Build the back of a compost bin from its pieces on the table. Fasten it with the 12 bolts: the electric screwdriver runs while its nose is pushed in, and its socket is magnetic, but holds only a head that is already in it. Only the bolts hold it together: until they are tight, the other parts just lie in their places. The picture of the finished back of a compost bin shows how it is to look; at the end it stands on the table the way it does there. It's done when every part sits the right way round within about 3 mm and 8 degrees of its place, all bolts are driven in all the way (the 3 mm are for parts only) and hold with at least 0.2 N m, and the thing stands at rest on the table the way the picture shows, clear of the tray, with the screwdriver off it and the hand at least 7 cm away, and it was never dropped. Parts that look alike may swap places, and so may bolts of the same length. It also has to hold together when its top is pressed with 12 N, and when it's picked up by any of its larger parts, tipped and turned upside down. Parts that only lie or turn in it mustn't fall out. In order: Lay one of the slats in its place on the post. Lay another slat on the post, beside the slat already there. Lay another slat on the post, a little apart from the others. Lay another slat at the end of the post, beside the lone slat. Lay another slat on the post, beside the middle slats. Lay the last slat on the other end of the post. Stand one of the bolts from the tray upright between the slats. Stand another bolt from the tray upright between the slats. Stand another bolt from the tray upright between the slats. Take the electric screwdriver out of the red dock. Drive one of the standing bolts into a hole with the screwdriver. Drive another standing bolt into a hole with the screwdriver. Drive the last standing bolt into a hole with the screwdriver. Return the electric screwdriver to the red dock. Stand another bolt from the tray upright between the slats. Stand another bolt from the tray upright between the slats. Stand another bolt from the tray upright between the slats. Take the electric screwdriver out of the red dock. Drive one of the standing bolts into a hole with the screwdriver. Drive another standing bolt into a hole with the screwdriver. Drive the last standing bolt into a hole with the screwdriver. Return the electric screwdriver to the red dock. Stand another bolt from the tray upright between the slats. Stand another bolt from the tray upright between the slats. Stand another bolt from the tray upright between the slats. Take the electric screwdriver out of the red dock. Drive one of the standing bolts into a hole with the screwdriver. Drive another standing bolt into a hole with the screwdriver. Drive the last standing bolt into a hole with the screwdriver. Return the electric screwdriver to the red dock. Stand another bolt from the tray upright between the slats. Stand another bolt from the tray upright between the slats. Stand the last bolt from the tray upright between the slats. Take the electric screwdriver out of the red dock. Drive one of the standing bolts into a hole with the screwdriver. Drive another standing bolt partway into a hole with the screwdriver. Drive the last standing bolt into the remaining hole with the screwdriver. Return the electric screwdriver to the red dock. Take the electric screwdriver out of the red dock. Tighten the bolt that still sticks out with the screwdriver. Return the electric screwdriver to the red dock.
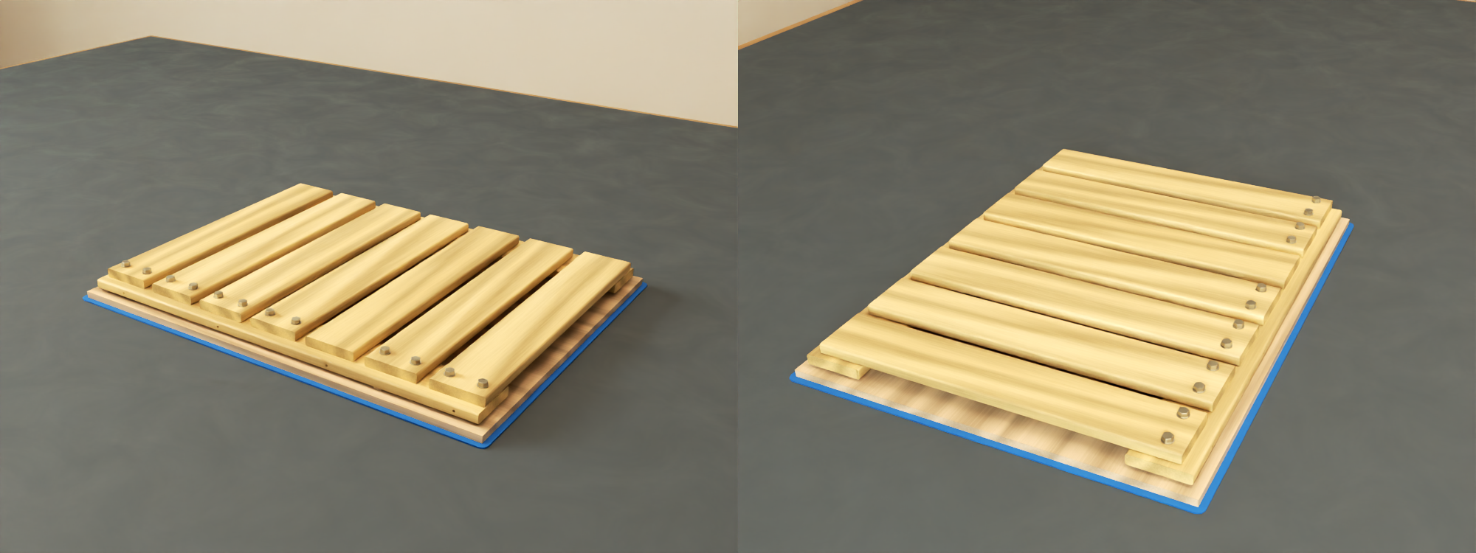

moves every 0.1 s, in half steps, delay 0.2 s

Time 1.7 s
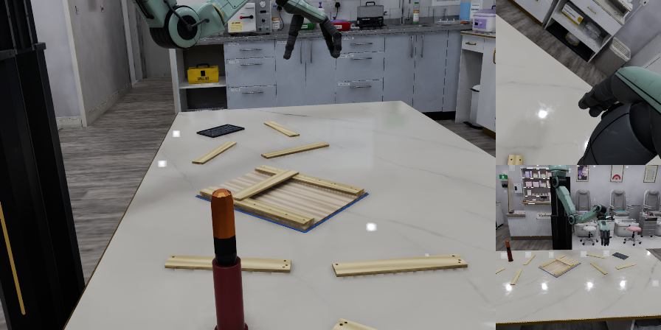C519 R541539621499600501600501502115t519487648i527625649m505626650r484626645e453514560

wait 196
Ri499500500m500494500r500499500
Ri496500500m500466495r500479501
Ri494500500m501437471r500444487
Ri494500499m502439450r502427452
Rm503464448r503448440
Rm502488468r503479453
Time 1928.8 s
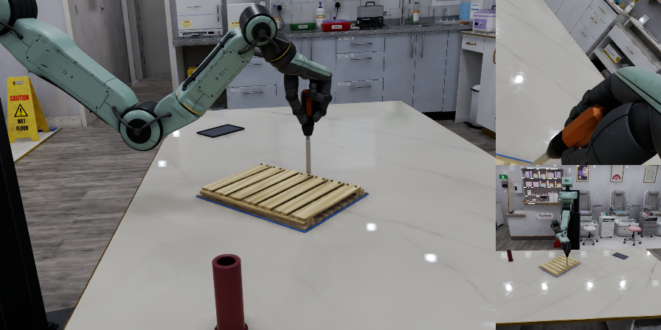C519 R530568541507600505585491551015t521539648i533578651m508567648r487552567e436566528

hold
hold
R500500500
R500502500
R498504501
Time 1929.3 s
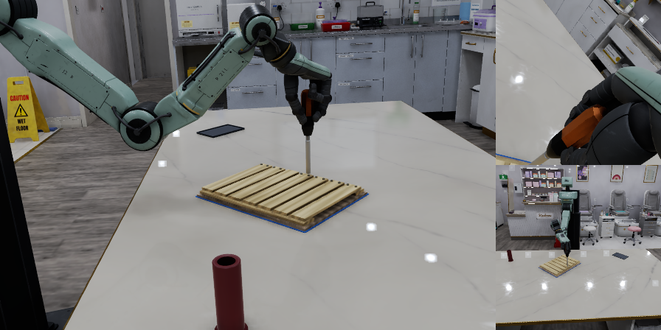C519 R530568541507600505585491551015t521539648i533578651m508567648r487552567e436566528

R498502501
hold
hold
hold
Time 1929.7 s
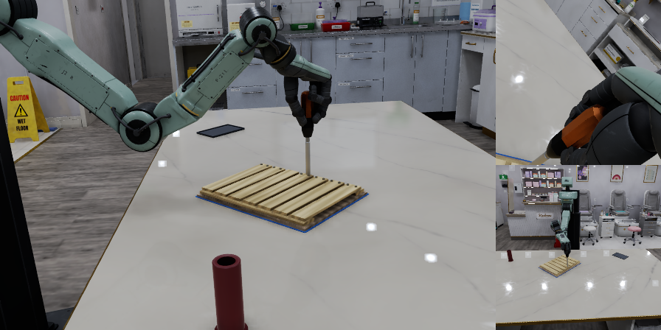C519 R530569541507600505585491551015t521539648i533578651m508567648r487552567e436567528

hold
Rt508534485
hold
R499500498
R499502498
R500508500
R500510500
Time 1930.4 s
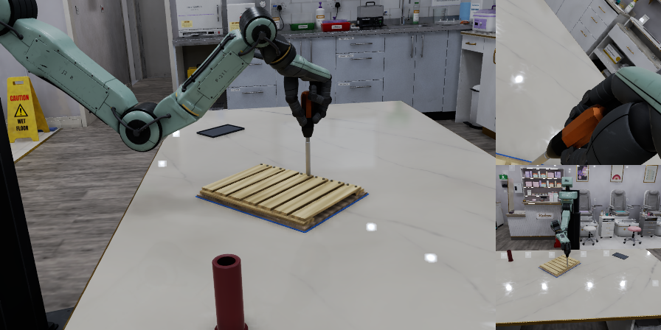C519 R530569541507600505585491551015t521539648i533578651m508567648r487552567e436567528

hold
R500508500
R500510500
hold
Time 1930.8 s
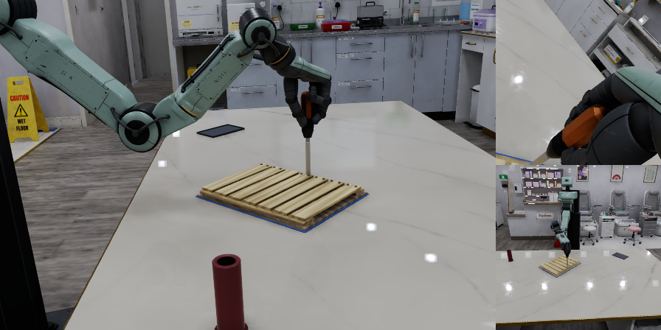C519 R530569541508600505585491551015t521539648i533578651m508567648r487552567e435567528

hold
Rt509534486
R500508500m500499499
hold
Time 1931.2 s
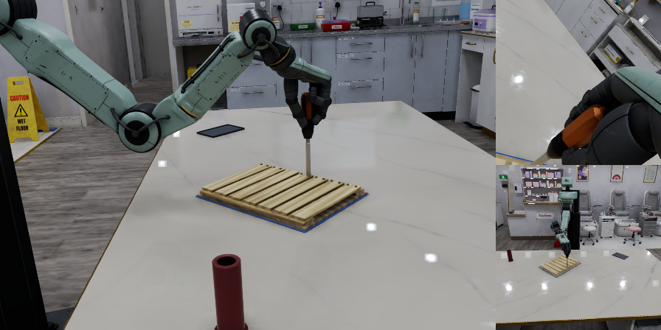C519 R530570541508600505585491551014t520539648i533578651m508567648r487552567e435567528

R500510500
hold
hold
R500510500m500498499
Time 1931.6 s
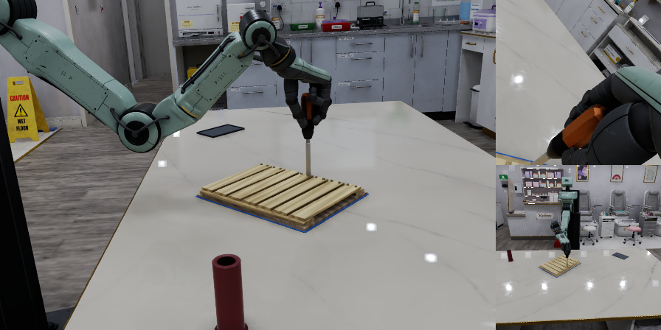C519 R530570541508600505585491551014t518540647i533578651m508568648r487552567e435567528

Rt518534486i492468486m500495498
Rt521533486i493468485m500494498
R499510498
Rt511533485i494476491m499490494
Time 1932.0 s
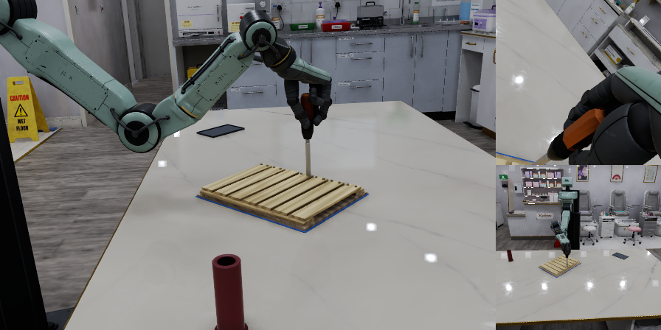C519 R530570541508600505585491552010t512542647i534575651m508567647r487552567e435567528

R500510500i497475491m499491494
hold
Rt513531487i494473491m499492497
hold
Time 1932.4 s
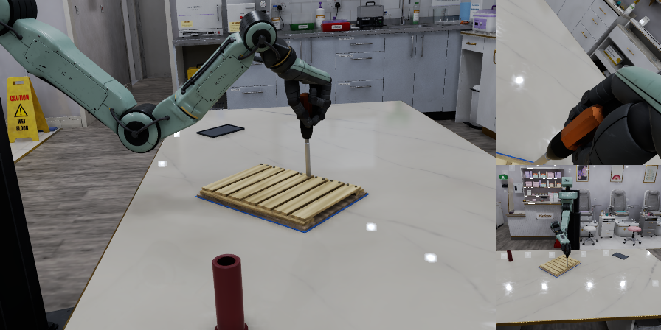C519 R530570541508600505585490552003t510547644i533575651m508562644r487552567e435568528

Ri493473490
Rt515532486i491473490m500490495
hold
hold
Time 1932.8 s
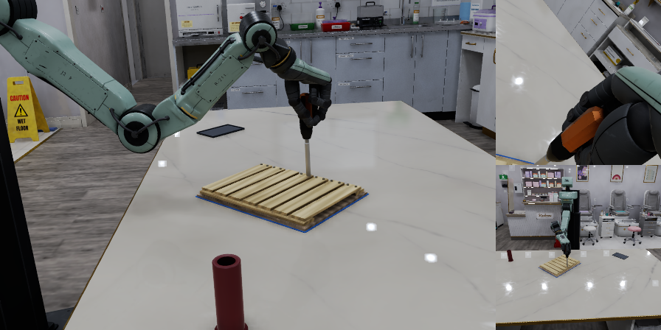C519 R530570542508599506585490552000t507548644i532574651m507562646r487552567e435568528

R499506498t511528486i500489495m497485493
R498506501
R500498500500500500500
Ri498493497m500483492
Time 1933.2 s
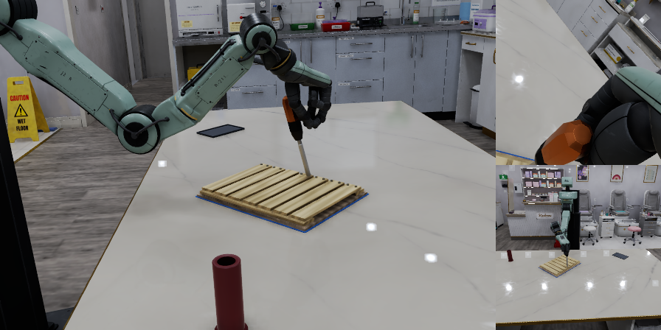C519 R530572541507600505585491551000t514556644i528552645m506566648r487552567e434568528

Rt509524488
Ri497493497
Rt506517491m504489495
Rt506517491i496490496
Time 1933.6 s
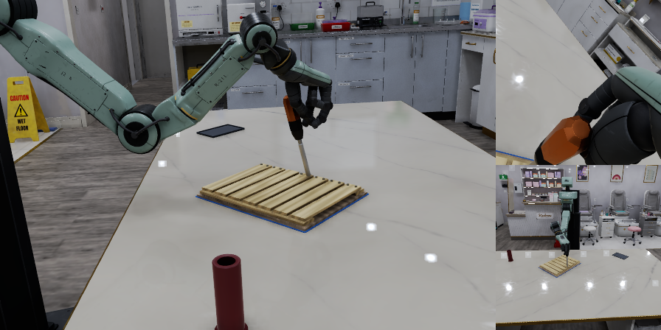C519 R530571541507600505585491551000t518564641i530554646m503559646r487552567e435568528

Rt505518490i496489495m503489494
Rt504518490m499486493
Rt502519489i493489494
hold
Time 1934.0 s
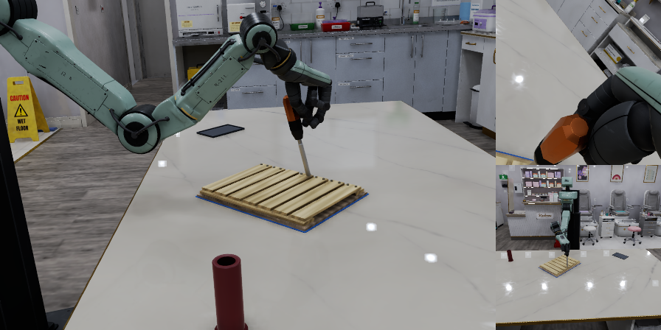C519 R530571541507600505585491551000t523564642i533556648m510560647r487552567e435568528

Rt502520489
Ri495485493
hold
Ri495484492
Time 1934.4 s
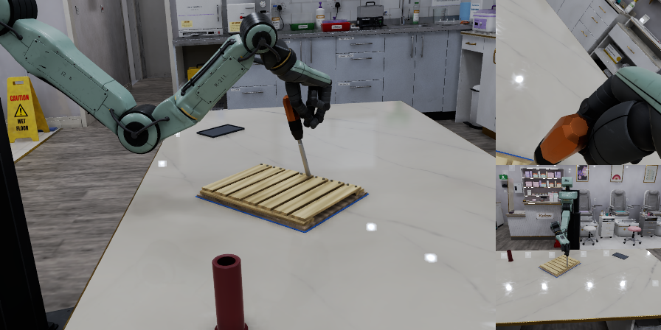C519 R530571541507600505585491551000t521564642i530558649m508559647r487552567e435568528

Rt504520488m498486493
hold
Ri493487493m498486492
Ri493488494
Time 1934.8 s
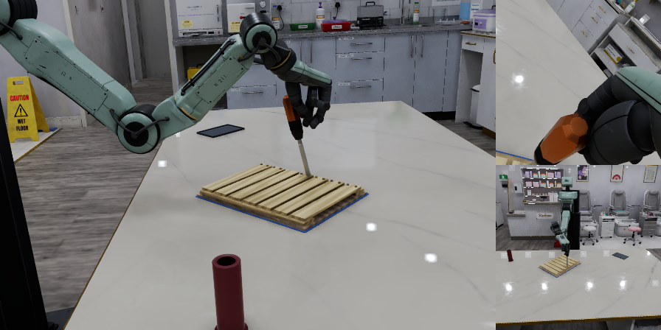C519 R530571541507600505585491551000t522565642i533556648m508559647r487552567e435568528

hold
hold
hold
hold
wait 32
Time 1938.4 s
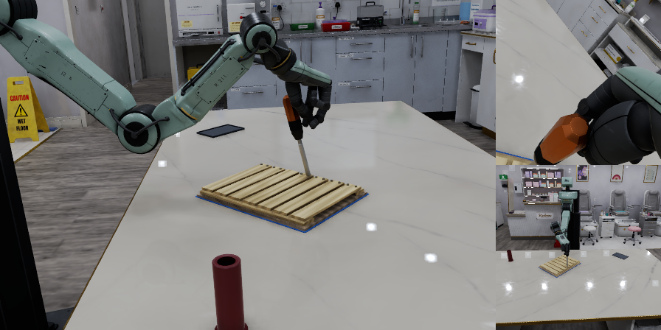C519 R530571541507600505585491551000t521566641i533555648m506555646r487552567e435568528

hold
hold
hold
hold
hold
hold
hold
hold
hold
hold
hold
hold
hold
hold
hold
hold
hold
Rm500492495
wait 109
R506498498
R512498496
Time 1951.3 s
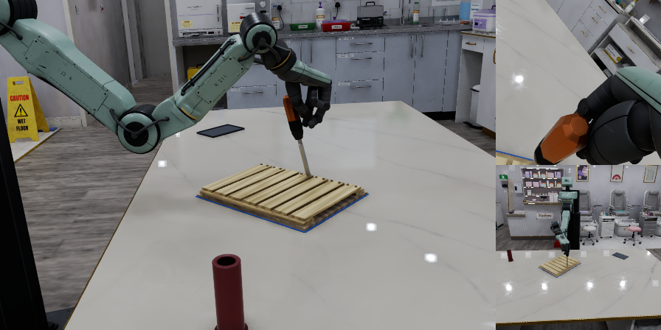C519 R530571541507600505585491551000t521566641i533555648m507553644r487552567e435568528

R514496495
R514490495
R508474497
R500460497
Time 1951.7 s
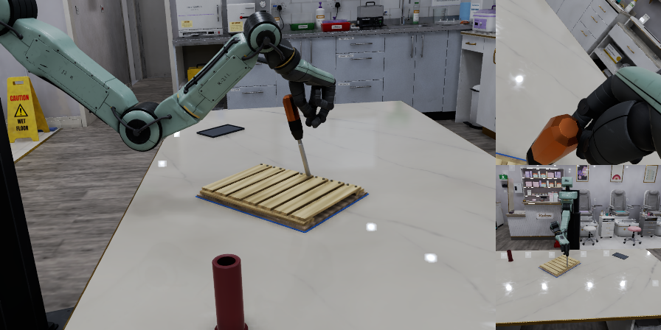C519 R533570540507600505585491551000t521566641i533555648m507553644r487552567e437566527

R496450498
R496448498
R496450498
R496450498
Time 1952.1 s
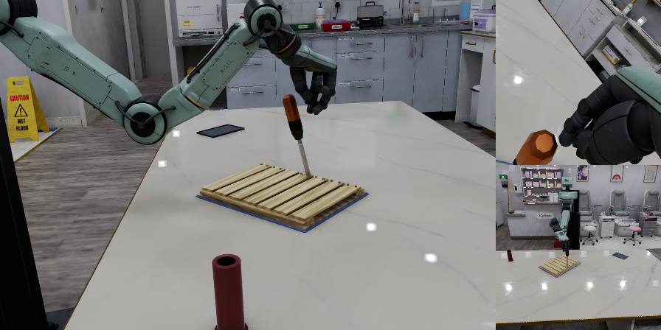C519 R533560539508600505585491551000t521566641i533555648m507553644r487552567e440561526

R495450496
R494452495
R490458497500498500500t502510494i494493496m500497498r500499502
R487466502499496498500t500495502i496500499m501505502r500498506
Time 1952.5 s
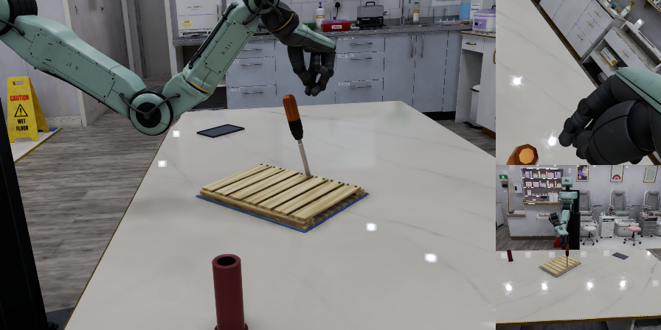C519 R532549539508600505585491551000t521566641i533555648m507553644r487552567e444556525

R478480507496494495500t498480507i498510502m501514505r500496509
R473490511495492494500i500507502m501512506r500497509
R473496511496492495500t499476508i500509502m501515507r500499507
R473498511498492494500t499478508i499507502m501513507
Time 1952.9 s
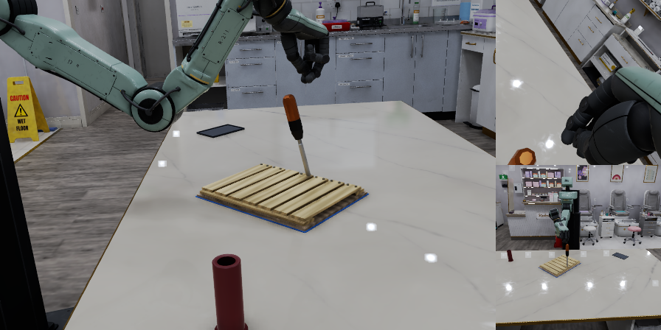C519 R527544540511599503583489555000t521567641i531560648m507555643r487548576e444556526

R473498508497492492500t499475508i500510502m501516507
R473498508496492495500t499478508i501507502m501513507
R472498509496490495500t499474508i500510502m501516507
R470498510495490494500t499477508i501507502m501514507
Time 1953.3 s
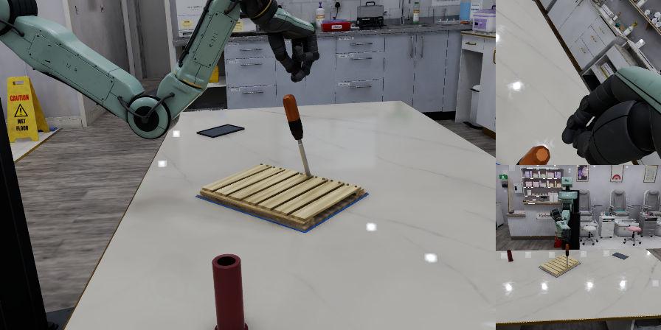C519 R521544542516599501579487560000t521567640i531561648m507555643r487548580e441560526

R472498509496492495500t499473508i500511502m501517507
R475496507498492497500t499470509i501514503m501519507
R485498504t499466509i501516503m501519507
R496500501t499465509i500520503m501525508
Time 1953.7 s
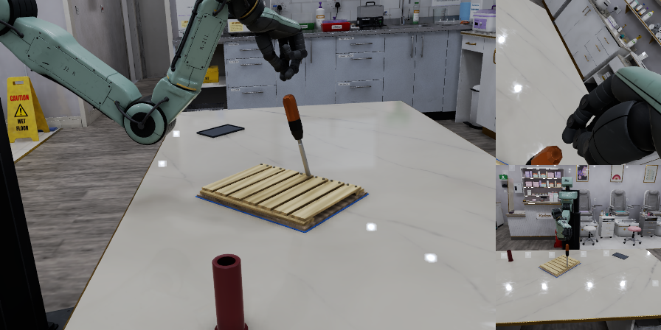C519 R515543543521598499574485566000t521567639i531561647m507555642r487548580e439563527

R500500500500500500500t499460510i500523504m501524508
Rt499458511i501525504m502531509
R500500500t500458511i501525504m501529510
Rt498460507i499520501m501530507
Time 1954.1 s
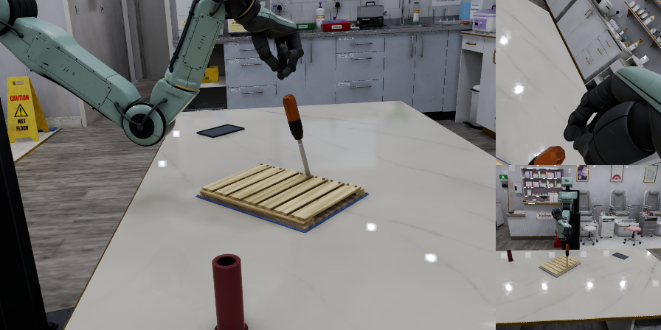C519 R515543544521598499573485566000t522558641i532573648m507563642r487548580e439563527

Ri499509500m500512501
Rt499492500
hold
hold
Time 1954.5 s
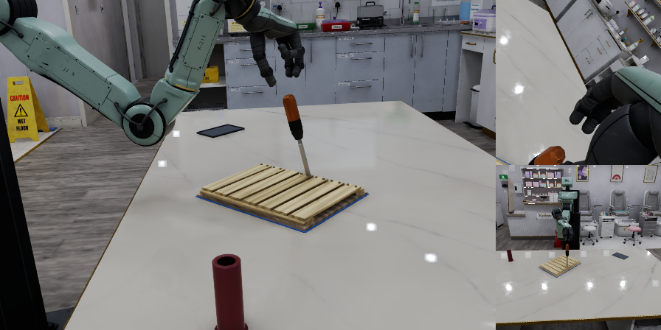C519 R515543544521598499573485566055t520519648i531593650m508593650r487548580e439563527

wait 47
R500504500
R503514500
R507526500
R508534501498498501500
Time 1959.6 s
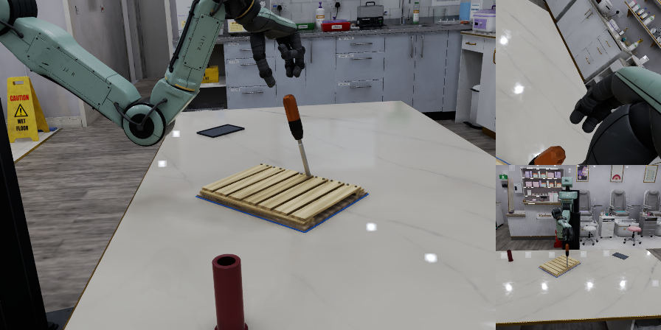C519 R515544544521598499573485566056t519518648i531593650m508593650r487548580e438564527

R506534501
R507532500
R507530500
R507532500
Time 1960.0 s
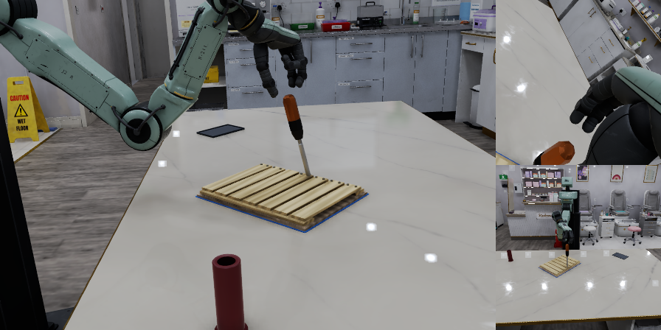C519 R516551544520598499573486567056t519518648i531593650m508593650r487548580e435567528

R507532500
R509530498
R506530498
R506530498
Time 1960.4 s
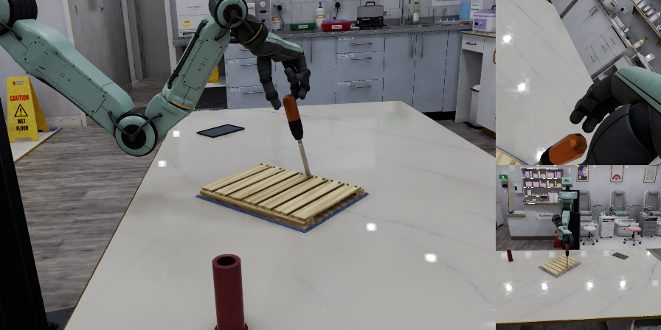C519 R518558543520598499573486567056t519518648i531593650m508593650r487548580e432570528

R507530500
R507530500
R504528499
R504524499
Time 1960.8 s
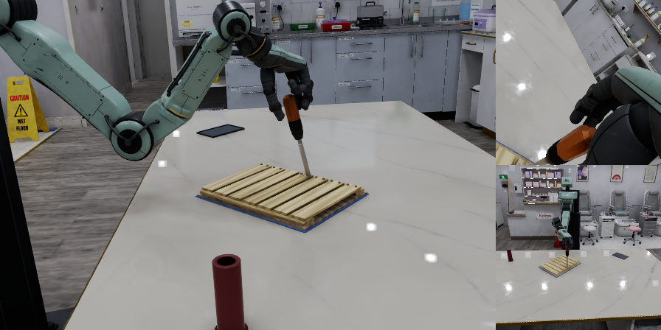C519 R520565543520598499573486567056t519518648i531593650m508593650r487548580e430573529

R504520499
R503512500
R503504500
hold
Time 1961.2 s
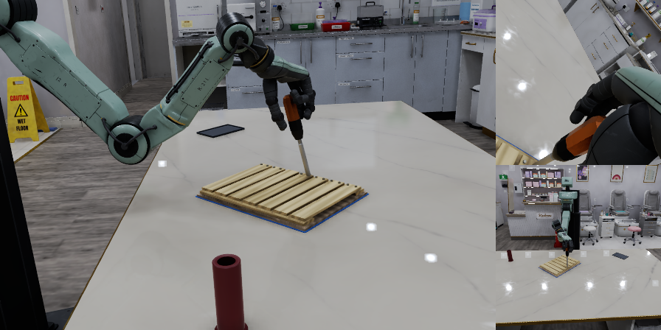C519 R521570543520598499573486567056t519518648i531593650m508593650r487548580e428575529

R500500500
R498502501
hold
hold
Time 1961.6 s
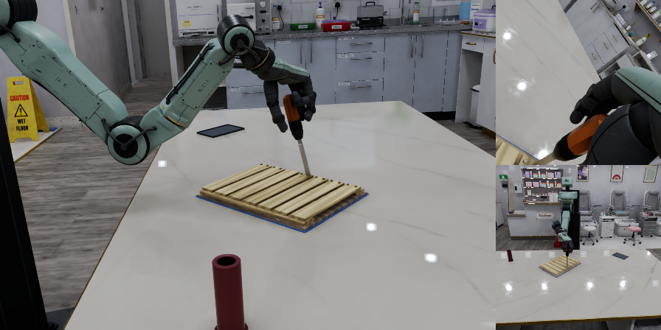C519 R521570543520598499573486567056t519518648i531593650m508593650r487548580e428575529

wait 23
R502500499
hold
hold
hold
hold
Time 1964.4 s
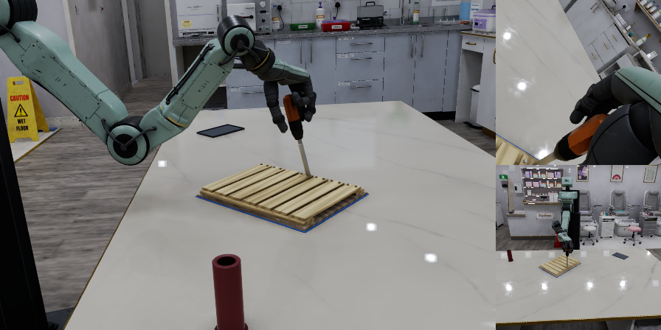C519 R521570543520598499573486567056t519519648i531593650m508593650r487548580e428575529

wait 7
Rt500502500m500499500
Rt500505500i500496500m500496500
Rt500506500i500495500m500495500
Rm500495500
Rt500504500i500495500m500495500
Rt500503500i500496500m500495500
Rt500503500i500496500m500495500
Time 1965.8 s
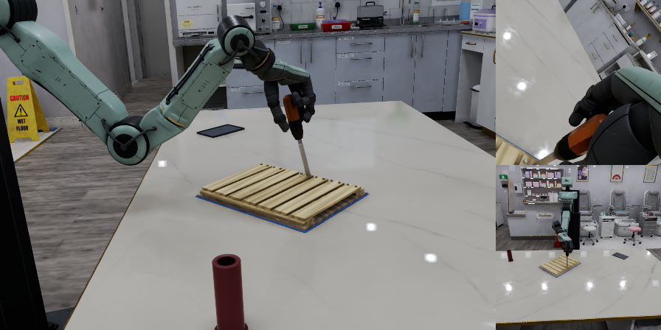C519 R521570543520598499573486567044t520524649i531588650m508587650r487548580e428575529

Rt500504500i500496500m500495500
Rt500504500i500496500m500495500
Rt500504500i500496500m500495500
Rt500504500i500496500m500495500
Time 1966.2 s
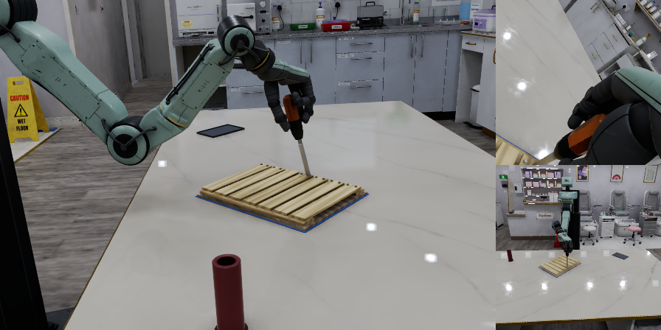C519 R521570543520598499573486567034t520528649i531582650m508581650r487548580e428575529

Rt500504500i500496500m500495500
Rt500504500i500496500m500495500
Rt499500500i500496500m501500500
Ri500496500
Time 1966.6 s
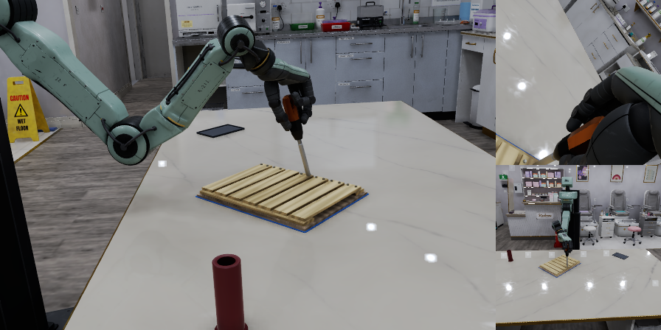C519 R521570543520598499573486567026t520532649i531578650m508576650r487548580e428575529

Ri500496500
Ri500495500
Ri500495500
Rt501512497i499496498m499495498r500500499
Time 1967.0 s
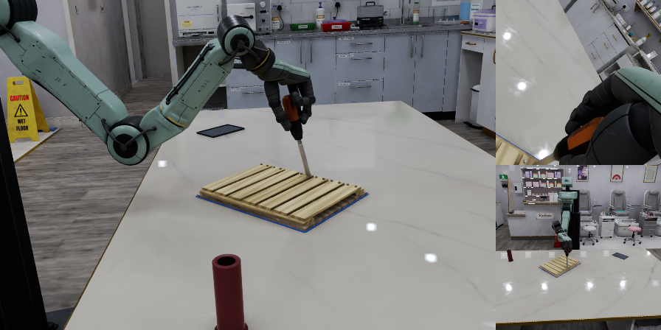C519 R521570543520598499573486567025t519531649i531573650m509577650r487548580e428575529

Rt503528492i498490496m499488495r500500497
Rt505541484i497484493m499482492r500500496
Rt505540484i497482493m499481492
Ri496480492m499480491r500500497
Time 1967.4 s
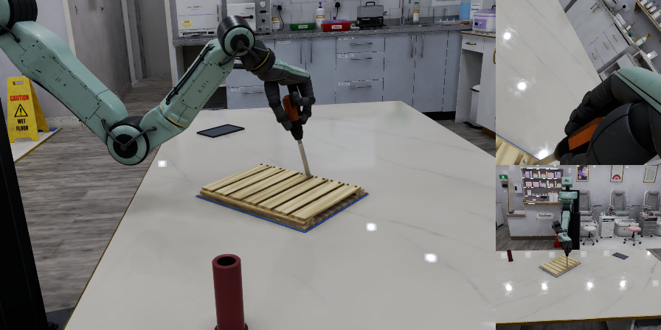C519 R521571543520598499573486567020t520535648i531572650m508575649r487548577e428575529

Rm498480491r500500497
Rr500500497
Rr500501497
Rr500501497
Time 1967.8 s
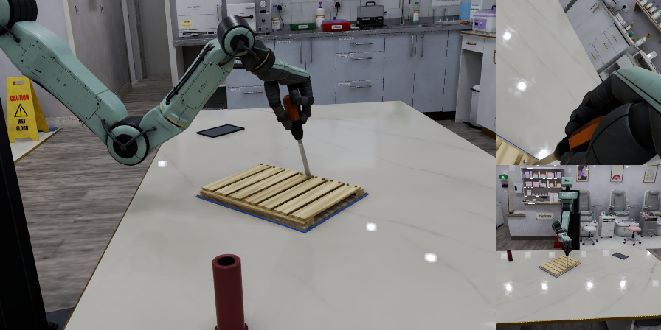C519 R521570543520598499573486567020t519535648i530572650m508575649r487548573e428575529

Rr500501497
Rr500501497
hold
Rt504539484r500501498
